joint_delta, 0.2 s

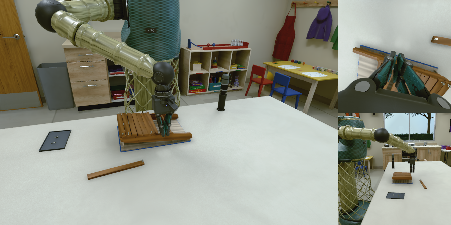R joints 87 20 70 90 88 67 -122, 751 46 84, -1 3 -100, 21 -98 -3, 6. Torso joints 742. Base. Camera 1463 5 517, -89 8 -45, 8 100 2

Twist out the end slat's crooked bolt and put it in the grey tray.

R499499501500500498502494
